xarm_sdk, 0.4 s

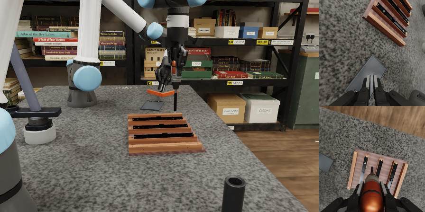R 484 60 233, 0 0 -100, 27 -96 0, 34. L 464 370 99, -31 -41 -86, -80 -37 47, 6. Camera 337 -841 379, 9 95 -30, 100 -9 1
right.set_servo_cartesian([483.7, 59.8, 232.7, 179.7, 0.1, 15.5])
right.set_gripper_position(341)
left.set_servo_cartesian([463.9, 370.2, 99.2, 151.4, -12.7, -58.6])
left.set_gripper_position(60)

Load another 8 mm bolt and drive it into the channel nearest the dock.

right.set_servo_cartesian([487.2, 17.3, 210.9, 179.3, 0.0, 1.0])
right.set_gripper_position(4)
left.set_servo_cartesian([445.5, 414.2, 82.9, 168.5, 1.9, -33.5])
left.set_gripper_position(80)
